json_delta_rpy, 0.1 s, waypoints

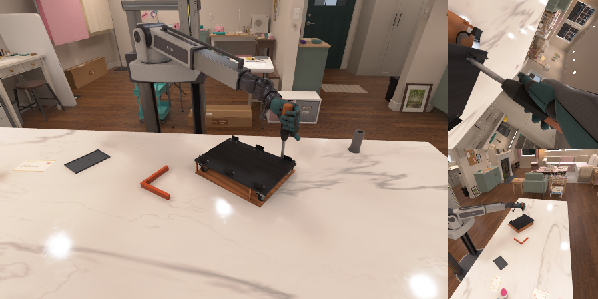R 686 626 208, 94 -22 -24, 21 97 -7, 0, tips 65 96 79, 21 43 86, 5 35 80, -11 32 76, -28 40 72. Base. Camera 1412 492 573, -85 -8 -52, -8 100 -1

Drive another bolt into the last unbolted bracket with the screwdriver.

{"arm": {"position": {"x": 2.6, "y": 1.1, "z": -1.6}, "rotation": {"roll": -0.4, "pitch": 0.1, "yaw": -0.5}, "thumb": {"thumb_x": -0.7, "thumb_y": -0.8, "thumb_z": 1.2}, "index": {"index_x": 0.1, "index_y": -1.8, "index_z": -5.9}, "middle": {"middle_x": 0.1, "middle_y": -0.6, "middle_z": -6.7}, "ring": {"ring_x": 0.0, "ring_y": -0.4, "ring_z": -5.5}, "little": {"little_x": 0.4, "little_y": -0.1, "little_z": -1.6}}, "base": {"forward": 0.0, "left": 0.2, "turn_left": 0.0}}
